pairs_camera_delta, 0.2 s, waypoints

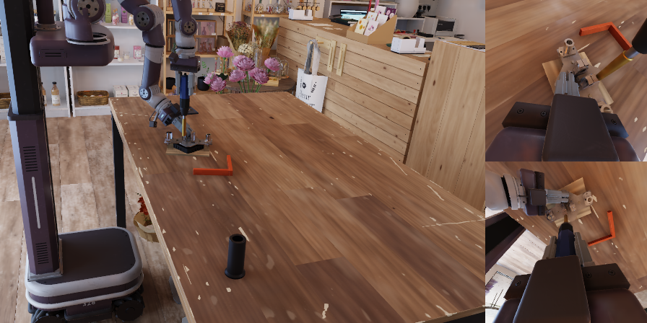R -203 -250 1609, -7 91 41, 98 13 -12, 33. L -203 -110 1734, 69 72 -9, -45 33 -83, 3. Base. Camera 1426, 7 -91 -40

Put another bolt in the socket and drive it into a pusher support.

R: position x=+0 y=+0 z=+0 rotation rx=-0.1 ry=+0.1 rz=-0.1 grip=-10 | L: position x=-2 y=+3 z=+2 rotation rx=+0.4 ry=-0.2 rz=+0.5 grip=+3 | base forward=+0 left=+0 turn_left=+0.0
